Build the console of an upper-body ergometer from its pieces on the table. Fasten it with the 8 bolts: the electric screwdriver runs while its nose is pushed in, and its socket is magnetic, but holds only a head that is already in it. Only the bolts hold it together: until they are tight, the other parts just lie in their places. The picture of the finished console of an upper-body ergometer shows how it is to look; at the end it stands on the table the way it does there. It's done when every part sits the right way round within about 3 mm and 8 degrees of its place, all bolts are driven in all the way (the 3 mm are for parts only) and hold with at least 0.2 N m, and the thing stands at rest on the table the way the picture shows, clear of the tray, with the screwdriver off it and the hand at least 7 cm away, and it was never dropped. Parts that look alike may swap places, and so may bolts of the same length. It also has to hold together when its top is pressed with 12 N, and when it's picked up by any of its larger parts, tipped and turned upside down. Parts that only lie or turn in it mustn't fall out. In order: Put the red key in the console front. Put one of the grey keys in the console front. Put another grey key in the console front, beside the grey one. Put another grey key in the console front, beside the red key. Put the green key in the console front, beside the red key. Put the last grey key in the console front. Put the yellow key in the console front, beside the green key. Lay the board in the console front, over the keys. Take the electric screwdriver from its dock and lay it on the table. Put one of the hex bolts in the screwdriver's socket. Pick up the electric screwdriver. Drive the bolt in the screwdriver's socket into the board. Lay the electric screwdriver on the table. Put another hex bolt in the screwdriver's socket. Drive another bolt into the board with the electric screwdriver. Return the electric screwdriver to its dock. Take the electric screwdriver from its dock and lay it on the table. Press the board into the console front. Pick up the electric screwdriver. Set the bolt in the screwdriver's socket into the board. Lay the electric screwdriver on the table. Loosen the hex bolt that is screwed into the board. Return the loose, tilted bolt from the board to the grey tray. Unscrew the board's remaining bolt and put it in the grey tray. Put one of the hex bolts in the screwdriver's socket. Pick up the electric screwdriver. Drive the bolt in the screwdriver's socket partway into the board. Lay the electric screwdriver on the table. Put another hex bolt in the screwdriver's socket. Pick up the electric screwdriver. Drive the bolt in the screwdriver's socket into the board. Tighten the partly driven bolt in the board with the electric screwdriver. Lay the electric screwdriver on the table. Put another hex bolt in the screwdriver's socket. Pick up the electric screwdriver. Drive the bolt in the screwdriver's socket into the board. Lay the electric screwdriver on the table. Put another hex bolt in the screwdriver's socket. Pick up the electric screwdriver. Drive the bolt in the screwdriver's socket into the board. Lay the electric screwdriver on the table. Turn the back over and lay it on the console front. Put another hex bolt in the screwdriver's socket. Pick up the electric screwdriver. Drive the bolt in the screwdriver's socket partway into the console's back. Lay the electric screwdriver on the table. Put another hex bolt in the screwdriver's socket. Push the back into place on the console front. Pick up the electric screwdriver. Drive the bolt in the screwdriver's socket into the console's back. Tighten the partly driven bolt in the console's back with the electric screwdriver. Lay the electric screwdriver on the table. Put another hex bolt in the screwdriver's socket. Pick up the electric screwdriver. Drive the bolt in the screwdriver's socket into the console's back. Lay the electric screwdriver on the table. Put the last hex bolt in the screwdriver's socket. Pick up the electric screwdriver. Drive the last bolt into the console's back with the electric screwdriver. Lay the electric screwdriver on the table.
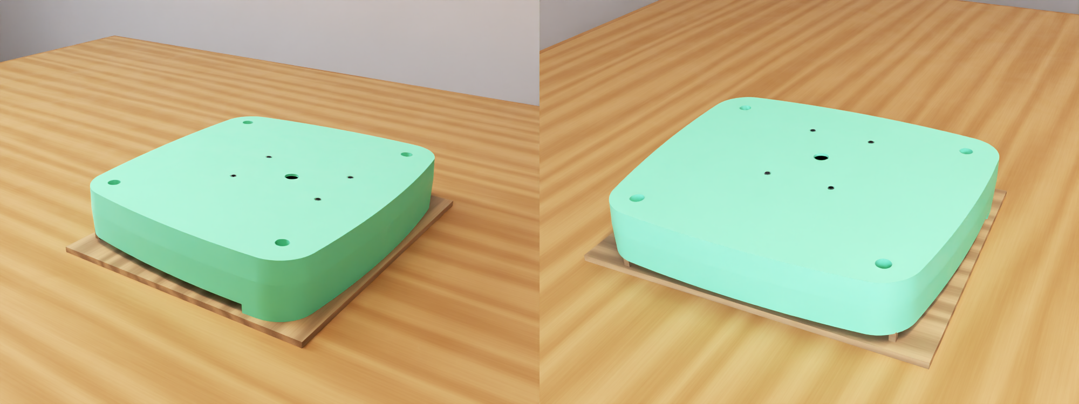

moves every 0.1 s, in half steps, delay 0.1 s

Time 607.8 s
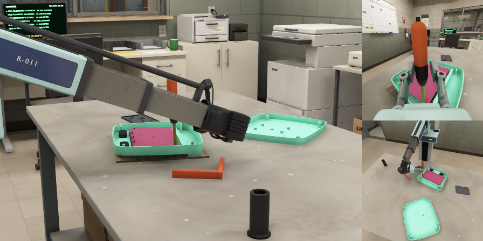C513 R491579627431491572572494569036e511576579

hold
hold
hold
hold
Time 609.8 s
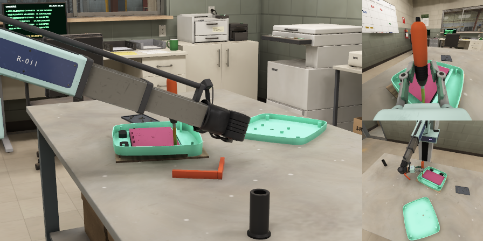C513 R491579627431491572572494569037e511576579

hold
hold
R502500499500500500511
hold
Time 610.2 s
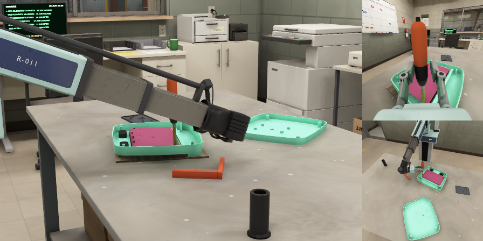C513 R491579627431491572572494569036e511576579

hold
hold
hold
hold
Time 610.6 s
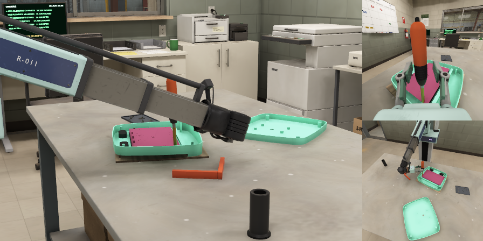C513 R491579627431491572572494569048e511576579

hold
hold
hold
hold
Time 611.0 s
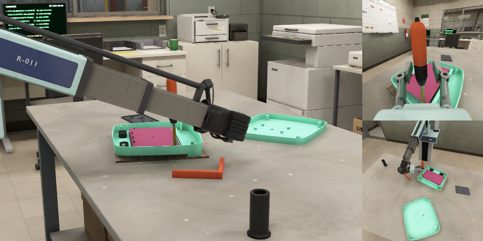C513 R491579627431491572572494569048e511576579

hold
hold
hold
hold
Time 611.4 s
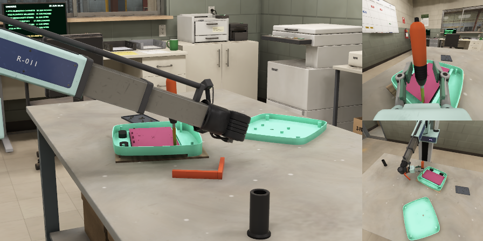C513 R491579627431491572572494569048e511576579

hold
hold
hold
hold
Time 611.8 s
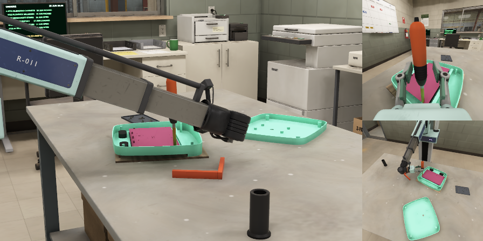C513 R491579627431491572572494569048e511576579

hold
hold
hold
hold
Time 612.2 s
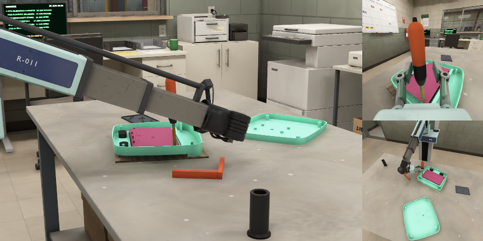C513 R491579627431491572572494569048e511576579

hold
hold
hold
hold
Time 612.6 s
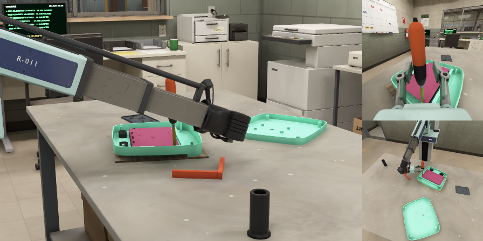C513 R491579627431491572572494569048e511576579

hold
hold
hold
hold
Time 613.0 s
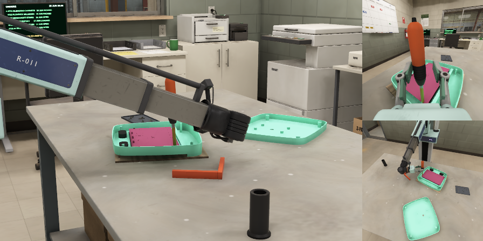C513 R491579627431491572572494569048e511576579

hold
hold
hold
hold
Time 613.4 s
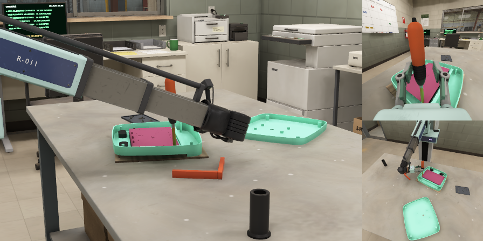C513 R491579627431491572572494569048e511576579

hold
hold
hold
hold
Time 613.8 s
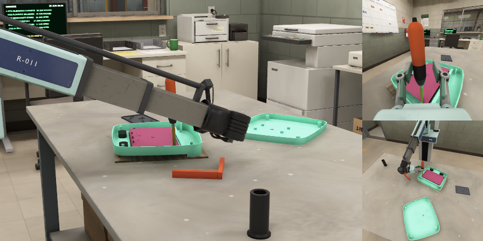C513 R491579627431491572572494569048e511576579

hold
hold
hold
hold
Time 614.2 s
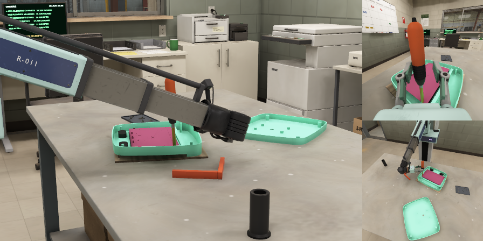C513 R491579627431491572572494569048e511576579

hold
hold
hold
hold
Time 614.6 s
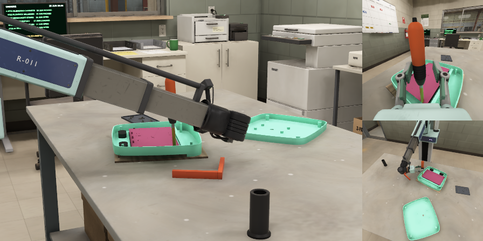C513 R491579627431491572572494569048e511576579

hold
hold
hold
hold
